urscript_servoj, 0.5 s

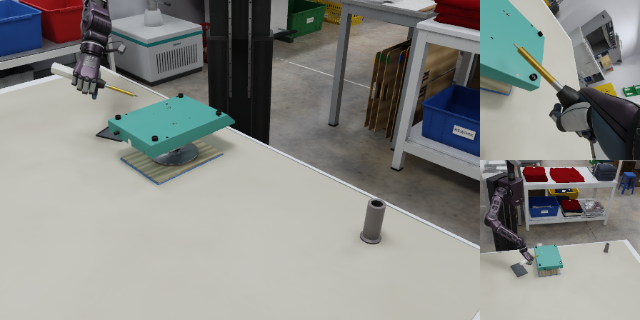R joints 70 63 -96 76 53 -34 23, 562 -422 174, 3 -30 -95, 99 15 -1, 0, tips 29 53 86, 16 31 58, 5 29 58, -8 26 55, -18 25 53. Torso joints 770. Base. Camera 1779 8 705, -86 0 -51, -1 100 1
servoj([1.2287, 1.0996, -1.6782, 1.3327, 0.9262, -0.5860, 0.4062])
rq_move(255)
set_thumb([0.029, 0.053, 0.086])
set_index([0.016, 0.031, 0.058])
set_middle([0.005, 0.029, 0.058])
set_ring([-0.008, 0.026, 0.055])
set_little([-0.018, 0.025, 0.053])
set_torso([0.770])
set_base([0.000, 0.000, 0.0000])

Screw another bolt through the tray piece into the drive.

servoj([1.2479, 1.0466, -1.6385, 1.4080, 0.6187, -0.3177, 0.2140])
set_thumb([0.029, 0.056, 0.085])
set_index([0.018, 0.038, 0.048])
set_middle([0.005, 0.038, 0.047])
set_ring([-0.009, 0.037, 0.043])
set_little([-0.019, 0.035, 0.038])
set_base([0.000, 0.000, 0.0001])
